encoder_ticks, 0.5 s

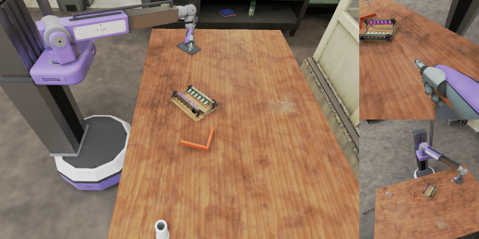R joints -32 84 273 -25 -94 -160, 741 296 828, 66 -22 -71, -72 -44 -53, 0, tips 64 95 80, 22 31 63, 5 28 64, -11 29 68, -27 37 72. Torso joints 598. Base. Camera 653 -1021 1655, -1 66 -75, 100 2 0
1681,3009,273,1765,979,228,0,64,95,80,22,31,63,5,28,64,-11,29,68,-27,37,72,598,0,0,2048

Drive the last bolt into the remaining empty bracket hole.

1683,3012,272,1769,977,225,0,64,96,79,22,32,60,5,30,57,-12,30,62,-28,36,69,598,0,0,2048
